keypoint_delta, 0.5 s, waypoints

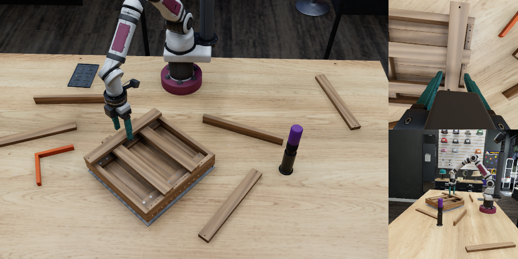R -245 961 865, 0 100 0, -73 0 69, 54. Camera 1080, -1 74 67, 100 1 0

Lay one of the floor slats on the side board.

R502502499499501500499500500
